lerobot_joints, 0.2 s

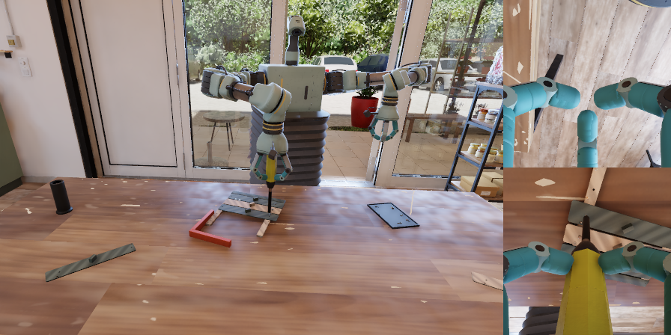R joints 98 32 -102 68 -112 105 -43, 602 -251 150, -4 1 -100, -71 -71 2, 25, tips 0 -21 132, 17 9 132, -18 10 132. L joints 111 64 -107 130 -114 103 -120, 369 295 173, 0 0 -100, -88 -47 0, 15, tips 0 15 132, 13 -8 133, -14 -8 133. Torso joints 306. Base. Camera 1359 -481 511, -90 20 -38, 21 98 2
{"right_j1.pos": 97.7, "right_j2.pos": 32.5, "right_j3.pos": -102.0, "right_j4.pos": 68.2, "right_j5.pos": -111.9, "right_j6.pos": 104.6, "right_j7.pos": -43.5, "right_grip.pos": 17, "right_thumb_x.pos": 0.0, "right_thumb_y.pos": -20.9, "right_thumb_z.pos": 131.9, "right_index_x.pos": 17.3, "right_index_y.pos": 9.1, "right_index_z.pos": 132.4, "right_middle_x.pos": -18.1, "right_middle_y.pos": 10.0, "right_middle_z.pos": 131.9, "left_j1.pos": 110.6, "left_j2.pos": 64.3, "left_j3.pos": -106.6, "left_j4.pos": 130.1, "left_j5.pos": -114.4, "left_j6.pos": 103.3, "left_j7.pos": -120.1, "left_grip.pos": 10, "left_thumb_x.pos": 0.0, "left_thumb_y.pos": 15.3, "left_thumb_z.pos": 132.3, "left_index_x.pos": 13.4, "left_index_y.pos": -7.6, "left_index_z.pos": 132.6, "left_middle_x.pos": -13.7, "left_middle_y.pos": -7.6, "left_middle_z.pos": 132.9, "t1.pos": 305.7, "forward.pos": 0.0, "left.pos": 0.0, "turn_left.pos": 0.0}

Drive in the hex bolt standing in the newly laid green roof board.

{"right_j1.pos": 97.6, "right_j2.pos": 32.4, "right_j3.pos": -102.0, "right_j4.pos": 67.8, "right_j5.pos": -111.9, "right_j6.pos": 104.6, "right_j7.pos": -43.7, "right_grip.pos": 7, "right_thumb_x.pos": 0.0, "right_thumb_y.pos": -9.9, "right_thumb_z.pos": 124.9, "right_index_x.pos": 5.6, "right_index_y.pos": -0.7, "right_index_z.pos": 124.1, "right_middle_x.pos": -8.1, "right_middle_y.pos": 2.9, "right_middle_z.pos": 124.9, "left_j1.pos": 110.6, "left_j2.pos": 64.3, "left_j3.pos": -106.6, "left_j4.pos": 130.2, "left_j5.pos": -114.4, "left_j6.pos": 103.3, "left_j7.pos": -120.0, "left_grip.pos": 11, "left_thumb_x.pos": 0.0, "left_thumb_y.pos": 15.4, "left_thumb_z.pos": 132.3, "left_index_x.pos": 13.1, "left_index_y.pos": -8.2, "left_index_z.pos": 132.6, "left_middle_x.pos": -13.8, "left_middle_y.pos": -7.5, "left_middle_z.pos": 133.0, "t1.pos": 305.7, "forward.pos": -0.1, "left.pos": 0.1, "turn_left.pos": 0.0}
